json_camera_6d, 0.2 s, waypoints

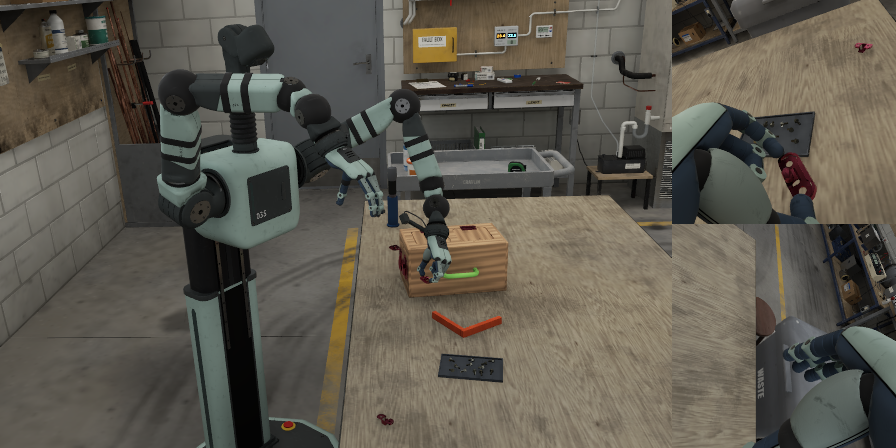R 46 -37 1311, 5 94 35, 76 19 -62, 81, tips 13 -10 103, 18 89 104, 3 89 105, -11 90 102. L 231 144 1724, -35 92 15, -39 -29 88, 22, tips 13 -15 91, 14 -62 92, 5 -38 53, -9 -36 47. Base. Camera 892, -5 -94 -34
{"right": {"position": [0.046, -0.037, 1.311], "rotation": [0.644, -0.293, 0.707, 0.764, 0.189, -0.617], "gripper": 0.081, "thumb": [0.013, -0.010, 0.103], "index": [0.018, 0.089, 0.104], "middle": [0.003, 0.089, 0.105], "ring": [-0.011, 0.090, 0.102]}, "left": {"position": [0.231, 0.144, 1.724], "rotation": [-0.851, -0.252, -0.460, -0.387, -0.290, 0.875], "gripper": 0.022, "thumb": [0.013, -0.015, 0.091], "index": [0.014, -0.062, 0.092], "middle": [0.005, -0.038, 0.053], "ring": [-0.009, -0.036, 0.047]}, "base": [0.000, 0.000, 0.000]}

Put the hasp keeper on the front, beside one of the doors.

{"right": {"position": [0.046, -0.037, 1.311], "rotation": [0.644, -0.293, 0.707, 0.763, 0.188, -0.618], "gripper": 0.081, "thumb": [0.013, -0.010, 0.103], "index": [0.018, 0.089, 0.104], "middle": [0.003, 0.089, 0.105], "ring": [-0.011, 0.090, 0.102]}, "left": {"position": [0.255, 0.101, 1.746], "rotation": [-0.766, -0.196, -0.612, -0.563, -0.255, 0.786], "gripper": 0.007, "thumb": [0.013, -0.021, 0.089], "index": [0.015, -0.055, 0.089], "middle": [0.005, -0.038, 0.053], "ring": [-0.009, -0.036, 0.047]}, "base": [0.000, 0.000, 0.000]}
